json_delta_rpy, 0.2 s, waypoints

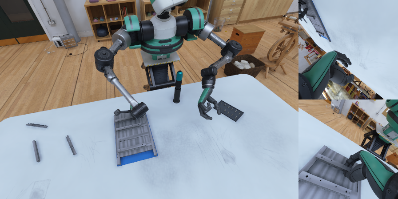R 459 -294 30, -8 -12 -99, -100 5 7, 10, tips 16 36 123, 24 61 125, 7 61 125, -11 43 56, -22 42 51. L 625 103 119, 88 28 -38, -3 84 54, 31, tips 15 -24 124, 24 -70 126, 6 -70 126, -10 -40 66, -21 -39 59. Base. Camera 994 -287 694, -69 12 -71, 22 97 -5

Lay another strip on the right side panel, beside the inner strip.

{"right": {"position": {"x": -2.5, "y": -0.5, "z": -0.4}, "rotation": {"roll": 0.0, "pitch": -0.1, "yaw": -0.1}, "grip": 0.00, "thumb": {"thumb_x": 1.2, "thumb_y": 6.8, "thumb_z": -2.0}, "index": {"index_x": -1.6, "index_y": -5.0, "index_z": -2.1}, "middle": {"middle_x": -0.2, "middle_y": -3.3, "middle_z": -0.8}, "ring": {"ring_x": -0.2, "ring_y": 0.3, "ring_z": -0.1}, "little": {"little_x": 0.4, "little_y": 0.0, "little_z": -0.1}}, "left": {"position": {"x": 0.3, "y": 0.1, "z": -0.2}, "grip": 0.32, "thumb": {"thumb_x": 0.1, "thumb_y": -0.4, "thumb_z": 0.5}, "index": {"index_x": 0.0, "index_y": 0.4, "index_z": 0.0}, "middle": {"middle_x": 0.0, "middle_y": 0.7, "middle_z": 0.0}, "ring": {"ring_x": -0.1, "ring_y": -0.2, "ring_z": -0.4}, "little": {"little_x": -0.4, "little_y": 0.0, "little_z": -0.6}}}
